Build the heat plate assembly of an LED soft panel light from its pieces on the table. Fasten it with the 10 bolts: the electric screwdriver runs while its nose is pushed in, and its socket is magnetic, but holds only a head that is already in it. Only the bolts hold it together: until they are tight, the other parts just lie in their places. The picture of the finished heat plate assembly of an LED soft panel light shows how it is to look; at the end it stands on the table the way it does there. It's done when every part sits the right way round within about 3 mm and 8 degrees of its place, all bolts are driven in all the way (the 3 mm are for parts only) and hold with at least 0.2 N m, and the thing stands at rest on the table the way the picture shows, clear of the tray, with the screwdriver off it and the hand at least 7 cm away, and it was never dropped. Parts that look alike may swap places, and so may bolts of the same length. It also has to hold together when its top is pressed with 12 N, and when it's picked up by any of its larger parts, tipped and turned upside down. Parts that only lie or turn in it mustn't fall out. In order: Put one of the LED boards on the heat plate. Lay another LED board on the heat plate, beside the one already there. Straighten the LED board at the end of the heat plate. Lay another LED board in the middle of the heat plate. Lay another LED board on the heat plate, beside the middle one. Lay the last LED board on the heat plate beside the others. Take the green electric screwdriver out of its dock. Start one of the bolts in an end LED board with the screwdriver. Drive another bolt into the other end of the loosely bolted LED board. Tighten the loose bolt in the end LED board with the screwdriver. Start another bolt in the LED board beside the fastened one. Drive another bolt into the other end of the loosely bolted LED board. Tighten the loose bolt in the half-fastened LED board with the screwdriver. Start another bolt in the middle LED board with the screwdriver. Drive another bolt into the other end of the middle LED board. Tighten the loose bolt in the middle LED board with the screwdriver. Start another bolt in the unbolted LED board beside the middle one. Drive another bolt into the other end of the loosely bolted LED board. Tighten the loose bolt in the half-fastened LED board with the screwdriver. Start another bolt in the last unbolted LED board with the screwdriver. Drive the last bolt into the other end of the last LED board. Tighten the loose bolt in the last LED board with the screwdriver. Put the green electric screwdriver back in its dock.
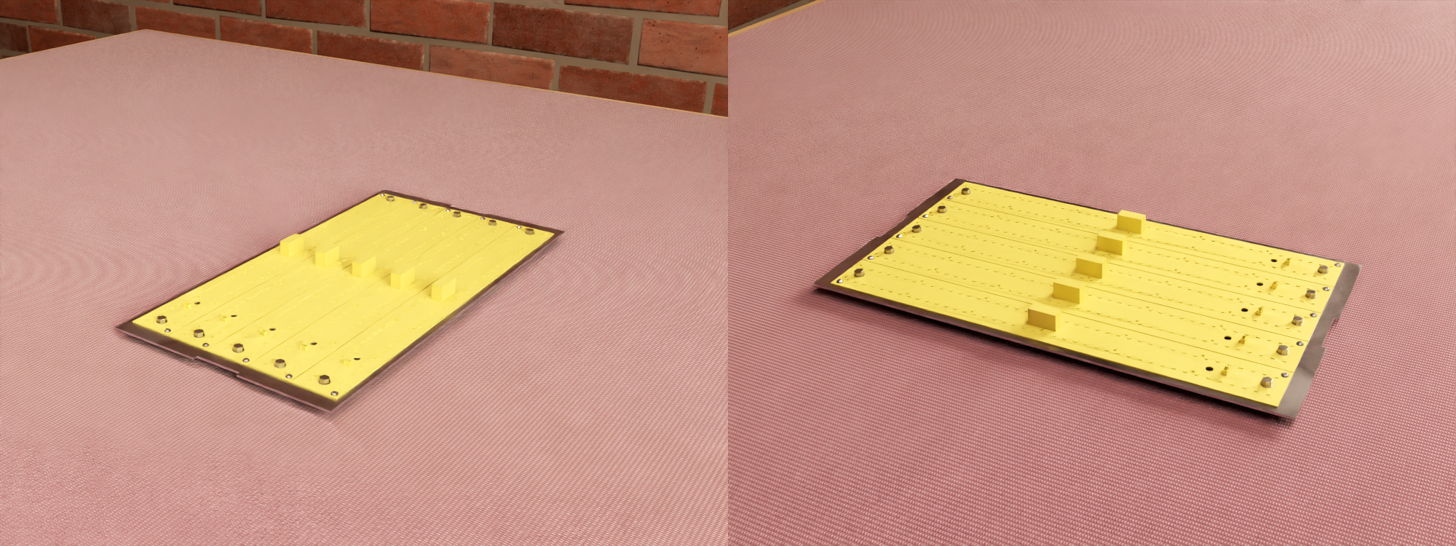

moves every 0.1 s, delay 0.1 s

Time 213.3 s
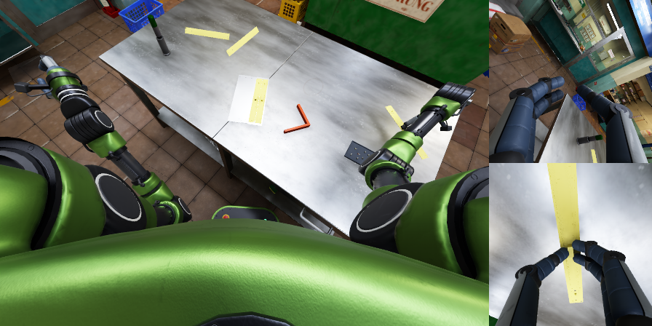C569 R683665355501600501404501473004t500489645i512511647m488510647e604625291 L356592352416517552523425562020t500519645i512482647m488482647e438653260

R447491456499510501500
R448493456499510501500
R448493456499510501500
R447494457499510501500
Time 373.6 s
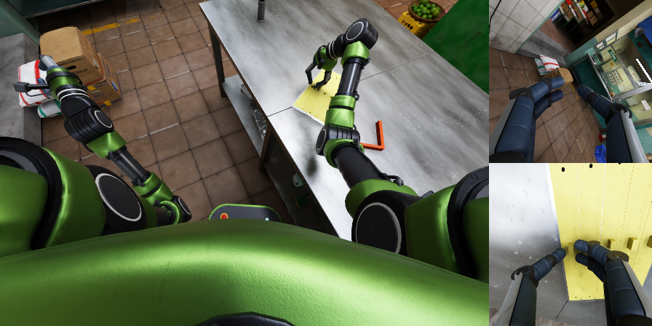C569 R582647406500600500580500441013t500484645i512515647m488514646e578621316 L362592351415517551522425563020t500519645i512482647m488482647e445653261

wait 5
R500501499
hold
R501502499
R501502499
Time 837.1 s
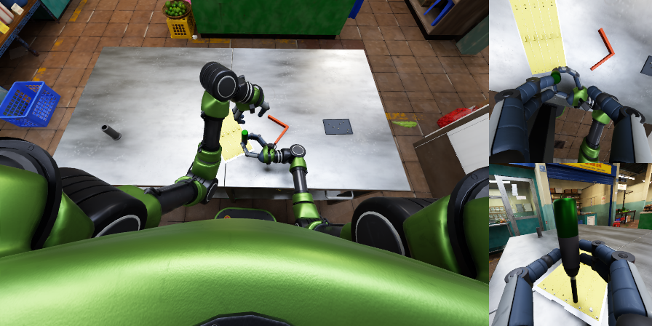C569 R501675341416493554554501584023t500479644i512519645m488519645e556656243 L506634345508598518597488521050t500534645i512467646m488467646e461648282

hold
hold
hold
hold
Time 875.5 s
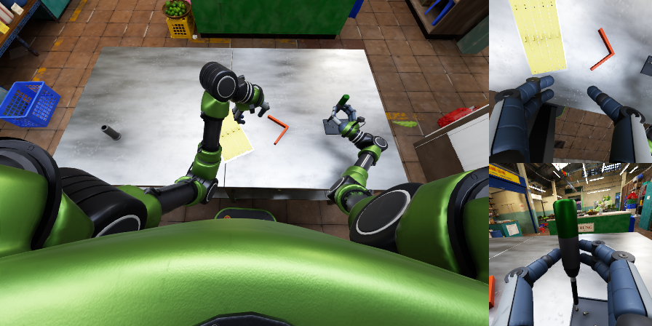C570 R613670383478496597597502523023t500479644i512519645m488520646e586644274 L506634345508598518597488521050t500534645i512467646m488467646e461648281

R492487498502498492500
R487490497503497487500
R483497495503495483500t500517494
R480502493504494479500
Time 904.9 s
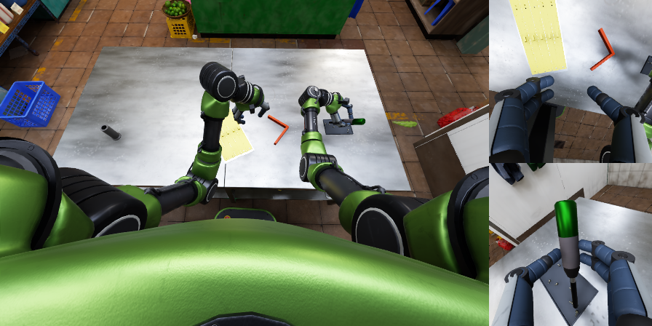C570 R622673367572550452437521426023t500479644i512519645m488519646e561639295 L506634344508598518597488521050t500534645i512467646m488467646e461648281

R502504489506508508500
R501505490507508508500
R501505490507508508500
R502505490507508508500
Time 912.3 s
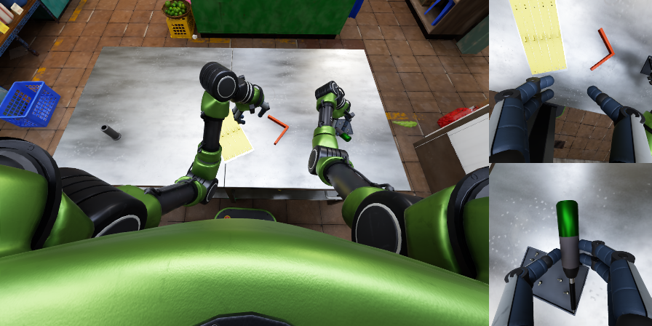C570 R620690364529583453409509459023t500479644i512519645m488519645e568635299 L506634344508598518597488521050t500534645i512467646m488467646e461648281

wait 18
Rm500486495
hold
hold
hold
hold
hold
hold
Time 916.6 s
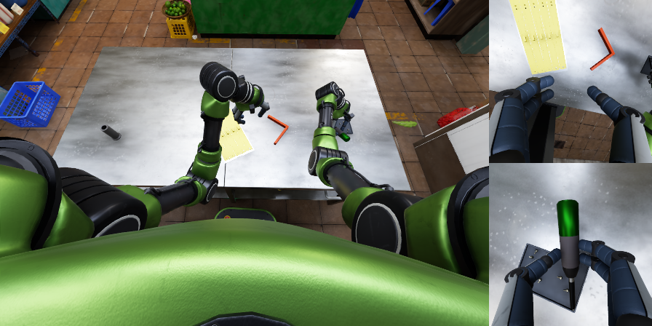C569 R620692365528586457410509458023t500479644i512519645m488519645e568636298 L506634345508598518597488521050t500534645i512467646m488467646e461648281

R499502499504500502500
R499502499505500502500
R499502499505500502500
R499503499505499502500
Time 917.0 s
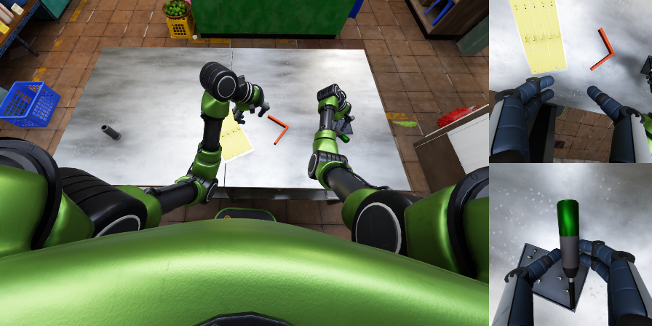C569 R620693365527588461409509459023t500479644i512519645m488519645e569637296 L506634345508598518597488521050t500534645i512467646m488467646e461648281

R499502499504499501500
R499502499504499501500
R498501499
R498499499
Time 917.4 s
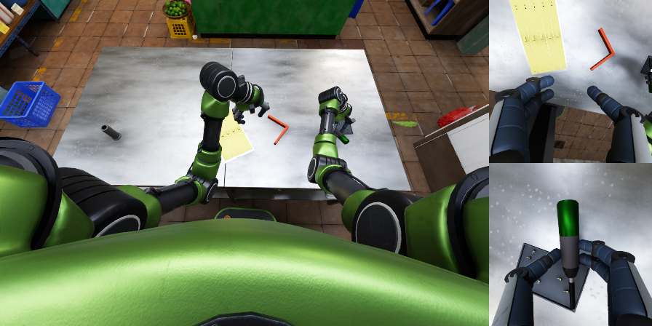C569 R620694364526590465409510459023t500479644i512519645m488519645e568640293 L506634345508598518597488521050t500534645i512467646m488467646e461648281

R498496498499500500500
R499493497497500499500
R499490497495500498500
R500487495494500498500
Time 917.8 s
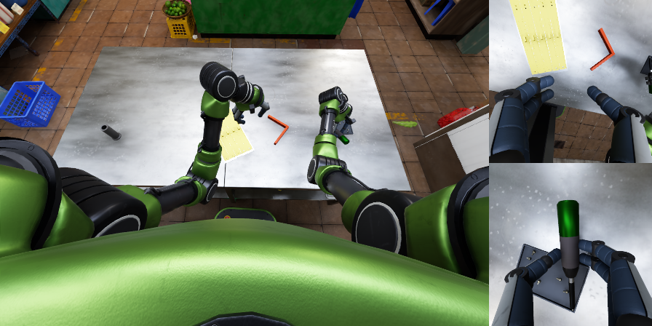C570 R620693363526590464409510459023t500479644i512519645m488519645e568640292 L506634345508598518597488521050t500534645i512467646m488467646e461648281

R500485494493501498500
R501484493492501497500
R502484493492501497500
R502488493
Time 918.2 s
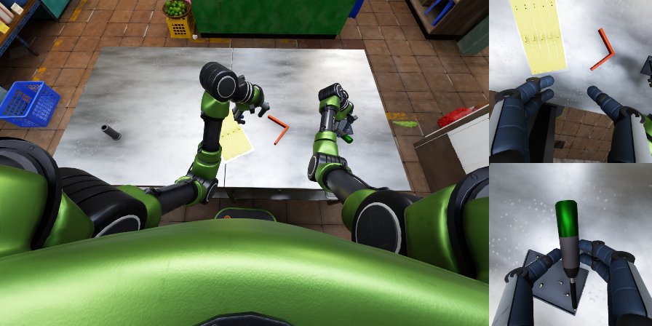C570 R621689361528586456409509459023t500479644i512519645m488519646e568639294 L506634344508598518597488521050t500534645i512467646m488467646e461648281

R502491493
hold
hold
hold
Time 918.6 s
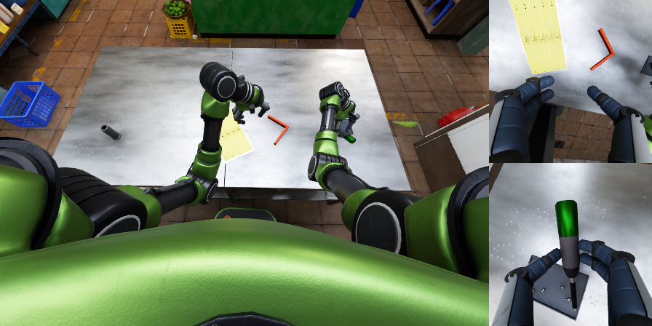C570 R622686359529584454409509459023t500479644i512519645m488519646e569638294 L506634344508598518597488521050t500534645i512467646m488467646e461648281

hold
hold
hold
hold
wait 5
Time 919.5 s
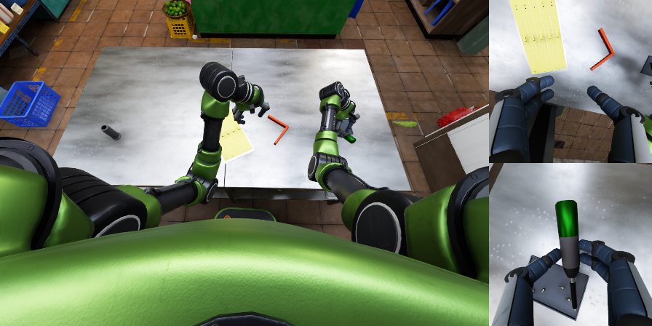C570 R622686359529584454409509459023t500479644i512519645m488519646e569638294 L506634344508598518597488521050t500534645i512467646m488467646e461648281

hold
hold
hold
hold
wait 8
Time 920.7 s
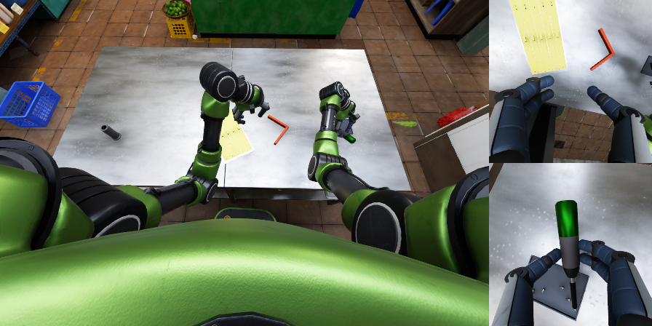C570 R622686359529584454409509459023t500479644i512519645m488519646e569638294 L506634344508598518597488521050t500534645i512467646m488467646e461648281

hold
hold
hold
hold
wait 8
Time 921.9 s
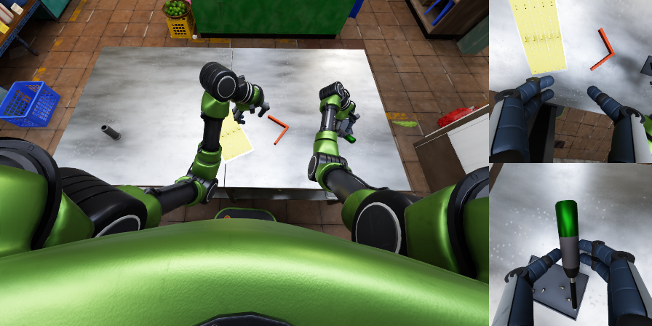C570 R622686359529584454409509459023t500479644i512519645m488519646e569638294 L506634344508598518597488521050t500534645i512467646m488467646e461648281

hold
hold
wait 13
Rt500517494
hold
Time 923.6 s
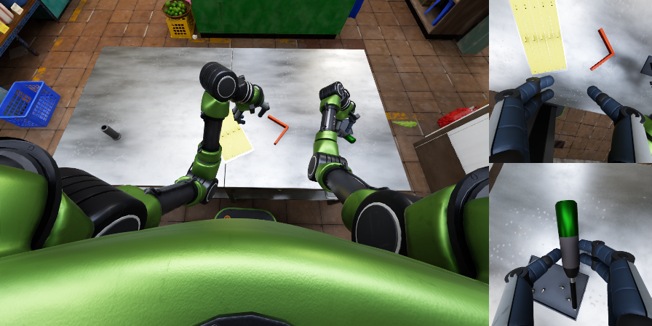C570 R622686359529584454409509459023t500479644i512519645m488519646e569638294 L506634344508598518597488521050t500534645i512467646m488467646e461648281

hold
hold
hold
hold
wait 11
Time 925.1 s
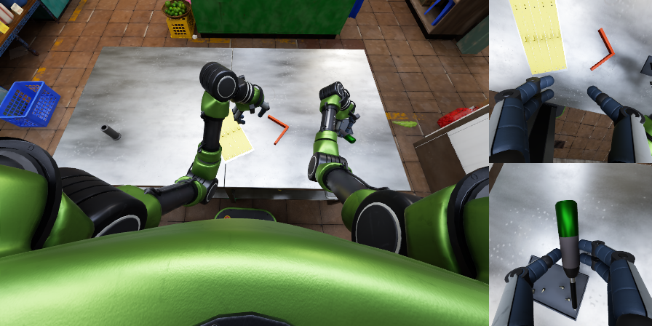C570 R622686359529584454409509459023t500479644i512519645m488519646e569638294 L506634344508598518597488521050t500534645i512467646m488467646e461648281

hold
hold
hold
hold
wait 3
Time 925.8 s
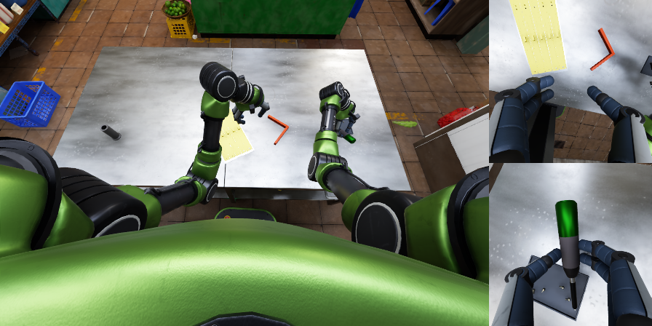C570 R622686359529584454409509459023t500479644i512519645m488519646e569638294 L506634344508598518597488521050t500534645i512467646m488467646e461648281

hold
hold
hold
hold
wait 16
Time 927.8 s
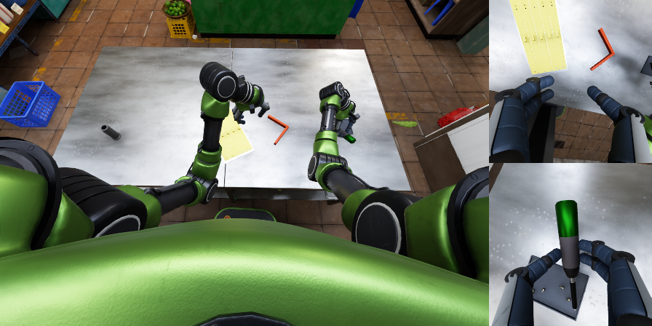C570 R622686359529584454409509459023t500479644i512519645m488519646e569638294 L506634344508598518597488521050t500534645i512467646m488467646e461648281

hold
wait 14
R499496499 L498499501500499500500
R498489499501500500500 L493499509500496500500
R497482499502499502500 L486500519500492499500
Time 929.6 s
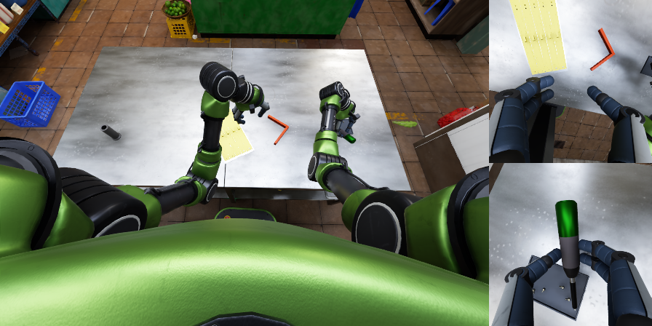C570 R622686359529584454409509459023t500479644i512519645m488519646e569638294 L506634345508598518597488521050t500534645i512467646m488467646e461648281

R493484498504499504500 L480500530499488499500
R490489497506499507500 L476499538499485498500
R488495497507500508500 L472498546499482498500
R487497499508500509500 L468498551499480498500
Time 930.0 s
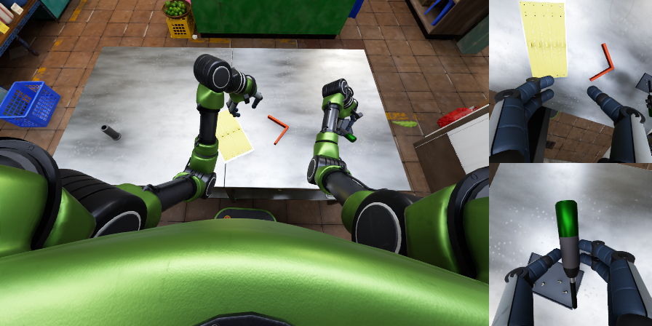C570 R620682359525587458409506459023t500479644i512519645m488519646e568640292 L499634355507598517593487535050t500534645i512467646m488467646e460647285

R485499499508500510500 L465498553499479499500
R483500498509500510500 L465498553499479499500
R483500498508500511500 L465498553500479498500
R483501497508501511500 L465499553500479498500
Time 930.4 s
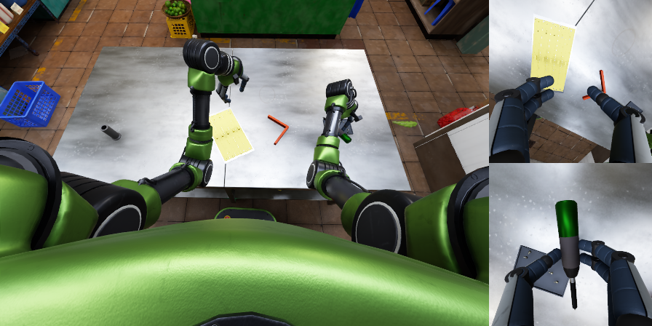C570 R615682359516593466409500459023t500479644i512519645m488519646e568642288 L490634371505598517583487554050t500534645i512467646m488467646e457643294

R483500498508501511500 L466499551500480498500
R483501498508501511500 L468499549500481499500
R482501499507501511500i500485494 L472499545500483499500
R482501499507502511500 L476500539500485499500
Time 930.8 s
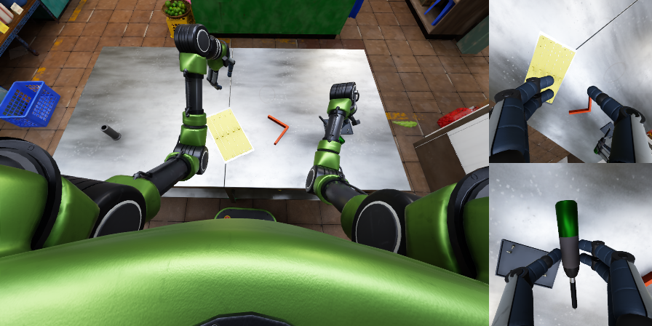C570 R609683359503597475409493459023t500479644i512519645m488519646e568645284 L478634389503599516568486572050t500534645i512467646m488467646e454637302

R481500498506502511500 L481500531500488499500
R481500498506502511500 L484499523500491500500
R481499499506502511500 L490498513500494500500
R480499500506503512500
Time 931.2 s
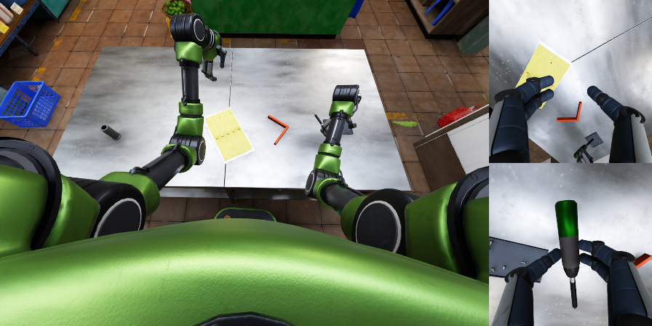C570 R602684359489598483410483460023t500479644i512519645m488519646e568646281 L470634402502599515555486582050t500534645i512467646m488467646e452632309

R479500501506503512500 L499499501501499500500
R477500501506503512500
R477500502505503512500
R478500502505503512500i500486495
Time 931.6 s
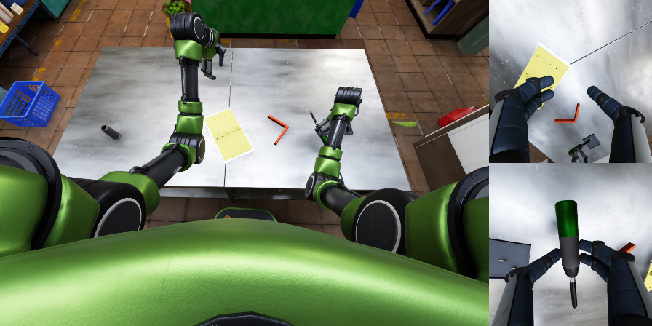C570 R594684360475596490412473462023t500479644i512519645m488519646e567647278 L470634403501599516554486583050t500534645i512467646m488467646e452632310

R478501501505504512500
R478501500505504512500
R477500500504504512500
R476499501504504512500 L499499498
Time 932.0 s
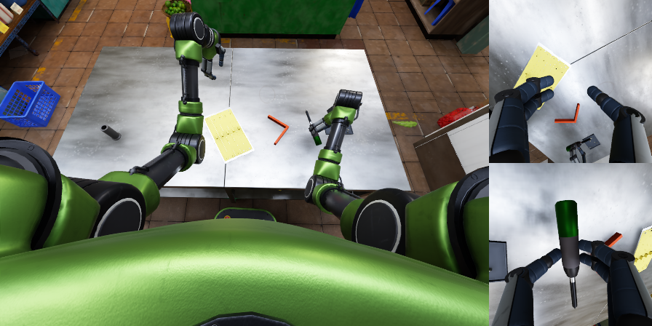C570 R587685360461592497415463464023t500479644i512519645m488519646e567648276 L470634403501599516554486583050t500534645i512467646m488467646e452632310

R476499501503504512500
R476499501503504512500
R476499501503504512500
R475499501503504512500
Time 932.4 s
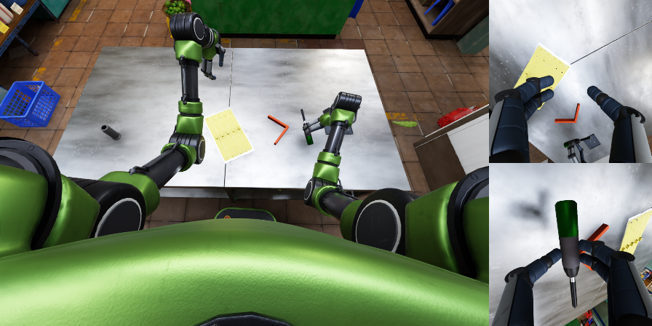C570 R578685361449586502419452466023t500479644i512519645m488519646e566649274 L470634403501599516554486583050t500534645i512467646m488467646e452632310

R475499500502505512500
R475498500502505512500
R474498500502505513500
R474498500502505513500
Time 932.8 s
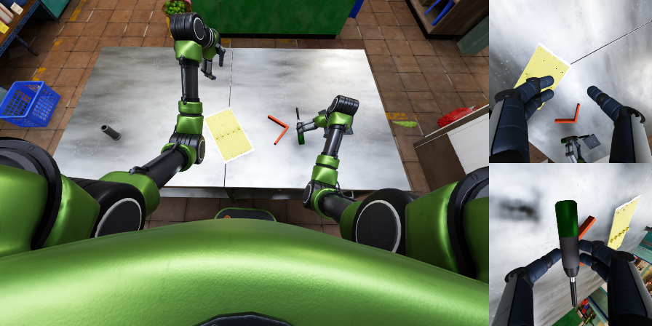C570 R571685362439579507424443469023t500479644i512519645m488519646e565650272 L470634403501599516554486583050t500534645i512467646m488467646e452632310

R474498501501505512500
R474497502501505512500
R474497502501505512500
R475496501500505512500
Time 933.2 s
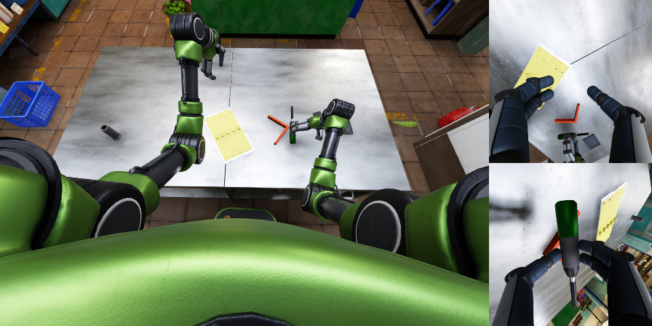C570 R561684363428569512431433472023t500479644i512519645m488519646e564651269 L470634403501599516554486583050t500534645i512467646m488467646e452632310

R475496501500505512500
R475495501500505512500
R474496500500505512500
R474496499499505512500
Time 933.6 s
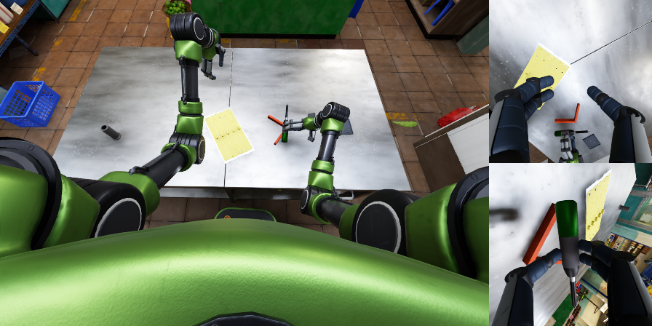C570 R551683364419557517441423477023t500479644i512519645m488519646e563652268 L470634403501599516554486583050t500534645i512467646m488467646e452632310

R474496499499505512500
R474495501499505512500
R474494502498505512500
R474494502498505512500
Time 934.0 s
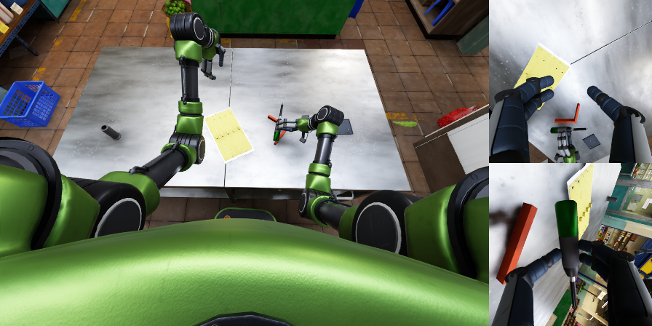C570 R542682364413545522451415481023t500479644i512519645m488519646e562652265 L470634403501599516554486583050t500534645i512467646m488467646e452632310

R475493502498506512500
R475493502498506512500
R476492502497505512500
R476493501497505512500
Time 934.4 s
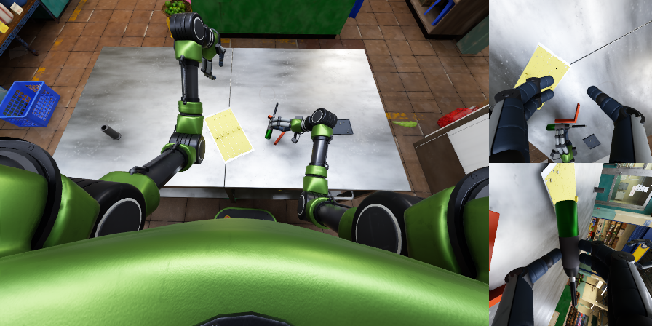C570 R533679365409533526462408487023t500479644i512519645m488519646e560653263 L470634403501599516554486583050t500534645i512467646m488467646e452632310

R477493501497505512500
R478494501497505511500
R485496501
hold
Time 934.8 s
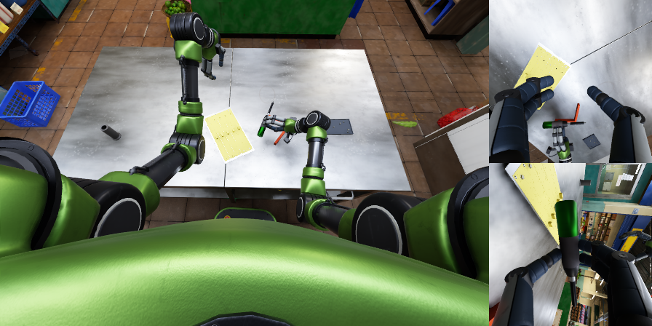C570 R526677366407522531474404492023t500479644i512519645m488519646e559653262 L470634403501599516554486583050t500534645i512467646m488467646e452632310

hold
R500498499500500501500m500485494
hold
hold
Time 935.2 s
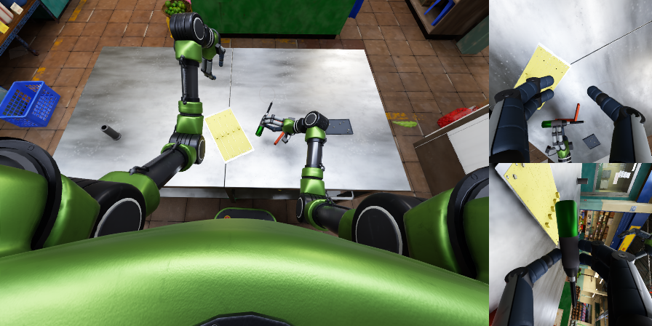C570 R525677366407521531476403493022t500479644i512519645m488519645e559653262 L470634403501599516554486583050t500534645i512467646m488467646e452632310

hold
hold
R497499499500501501500
R490497499499502505500 L500499500
R483496500497504508500
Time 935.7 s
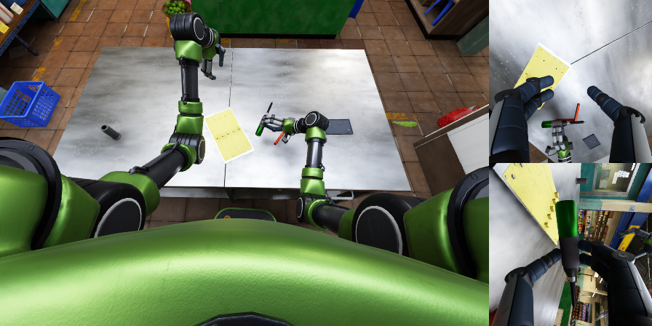C570 R524677366407520532477403494022t500479644i512519645m488519645e559653262 L470634403501599516554486583050t500534645i512467646m488467646e452632310

R479494501496505510500
R478494502496505511500
R479493503496505511500 L500499499
R479493504495505511500
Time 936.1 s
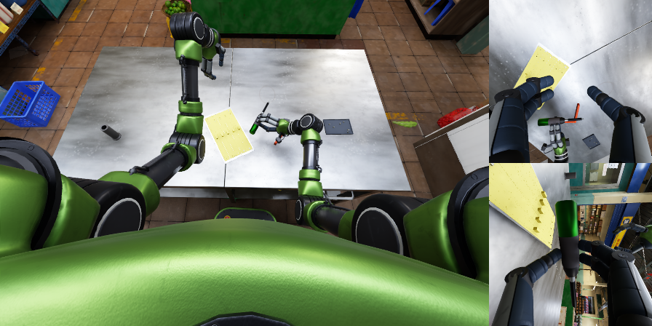C570 R518675367407512536487401498022t500479644i512519645m488519645e558653261 L470634403501599516554486583050t500534645i512467646m488467646e452632310

R480493504495505511500
R479493503495505511500
R480492503495505511500
R480492503495504511500
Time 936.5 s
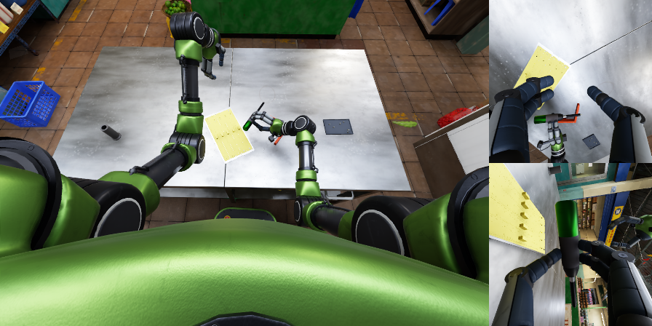C570 R510673369409501541501400505022t500479644i512519645m488519645e557654260 L470634404501599516554486583050t500534645i512467646m488467646e452632310

R480493504494504511500
R481493505494504511500
R482493505494505511500
R483493504494505511500
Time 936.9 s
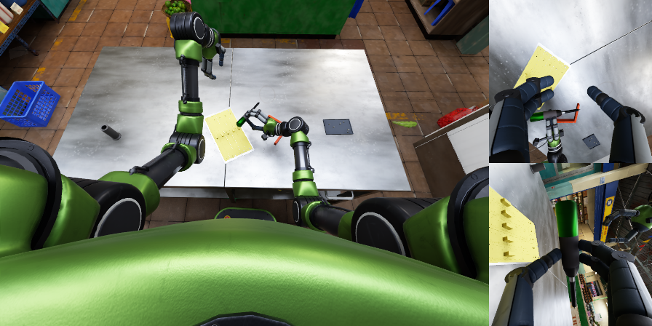C570 R504671371412492546515402512022t500479644i512519645m488519645e556654261 L470634404501599516554486583050t500534645i512467646m488467646e452632310

R484494503494504511500i500487495
R484494503494504510500
R484493504493504510500
R485493504493504510500
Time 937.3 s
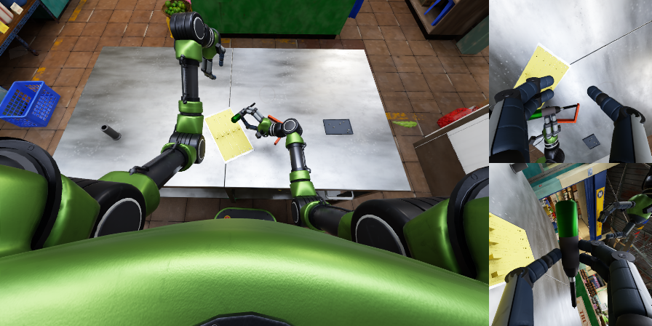C570 R498669372416485551528406518022t500479644i512519645m488519645e555654261 L470634404501599516554486583050t500534645i512467646m488467646e452632310

R485494505493504510500
R485495506493504510500m500486495
R485494507493504510500
R485494507493504510500
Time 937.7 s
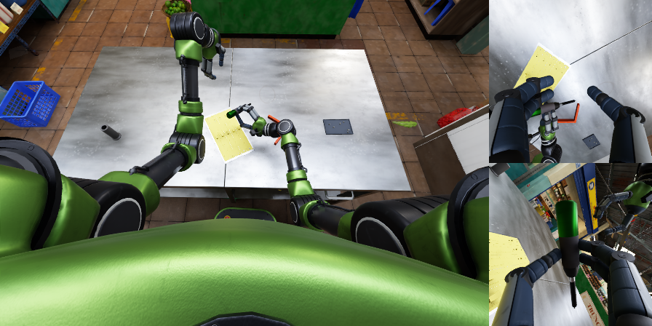C570 R494667374420481556538411524022t500479644i512519645m488519645e554653261 L470634404501599516554486583050t500534645i512467646m488467646e452632310

R486494506493503510500
R486494506493503510500
R488494507492503510500
R489494508492504510500
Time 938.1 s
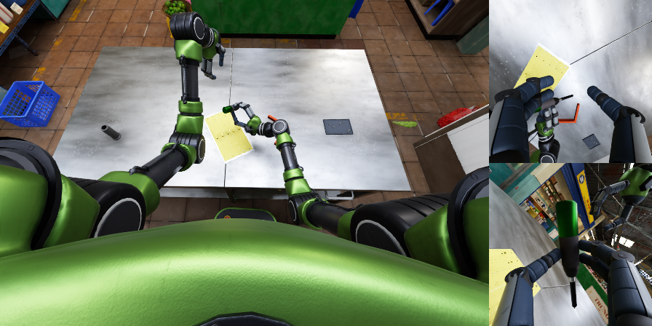C570 R489665377425477561550418529022t500479644i512519645m488519645e553653263 L470634404501599516554486583050t500534645i512467646m488467646e452632310

R489494507492503510500
R489495507492503510500t500518493
R489496507492503510500
R489496508492503509500
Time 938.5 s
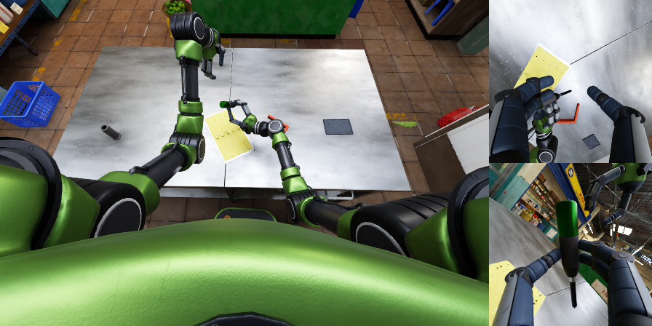C570 R485664381431474567561429535022t500479644i512519645m488519645e551652265 L470634404501599516554486583050t500534645i512467646m488467646e452632310

R490496508492503509500
R490496509492503509500
R490497508491503510500
R490498508491502510500
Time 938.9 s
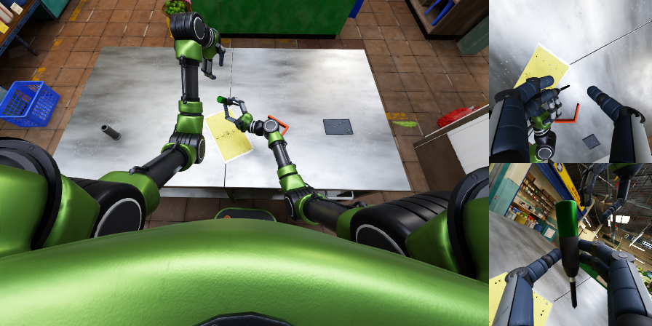C570 R481663384436474573570440540022t500479644i512519645m488519645e550652267 L470634403501599516554486583050t500534645i512467646m488467646e452632310

R491498508491502509500
R492498508492502509500
R493498508492503509500
R493500508491503509500
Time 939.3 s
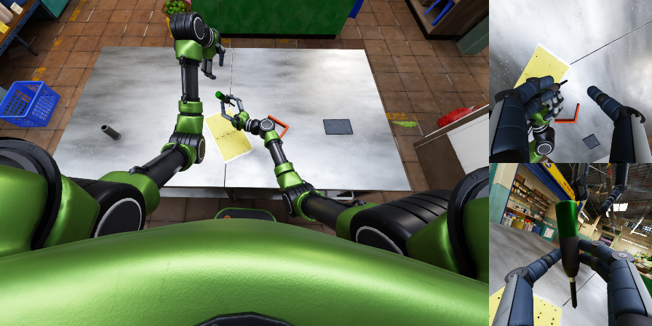C570 R478663387441475577577453543022t500479644i512519645m488519645e548651270 L470634403501599516554486583050t500534645i512467646m488467646e452632310

R493500509491502509500
R493500510491502509500
R493500510491502509500
R493501510491502509500
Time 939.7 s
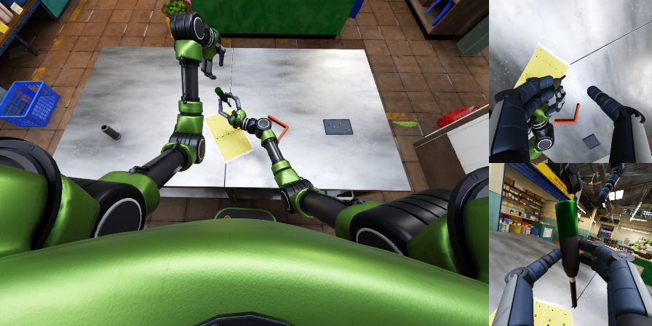C570 R476663391446477581582466545022t500479644i512519645m488519645e546650273 L470634404501599516554486583050t500534645i512467646m488467646e452632310

R494501511491502509500
R494501511491502509500
R494502510491501509500
R494502510491501509500
